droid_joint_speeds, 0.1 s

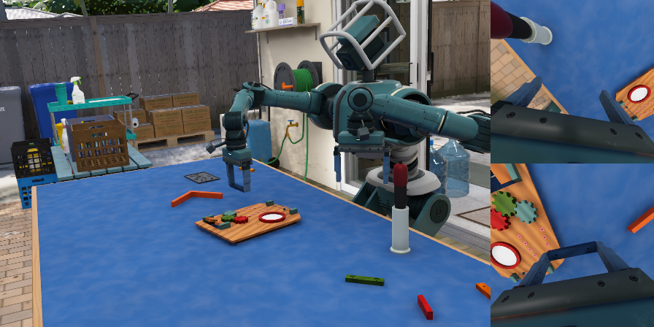R joints 104 10 -108 73 -72 80 50, 520 -25 83, -1 -1 -100, 15 -99 1, 88. L joints 73 85 -51 122 -80 109 83, 330 376 162, 0 0 -100, 70 -71 0, 110. Torso joints 256. Base. Camera 1078 1418 520, -37 -90 -23, -92 39 -7

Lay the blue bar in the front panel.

[-0.19, -0.66, 0.06, -0.81, -0.02, 0.07, -0.30, 0.29, 0.00, 0.00, 0.00, 0.00, 0.00, 0.00, 0.00, 0.00, 0.000, 0.000, 0.000, 0.00]
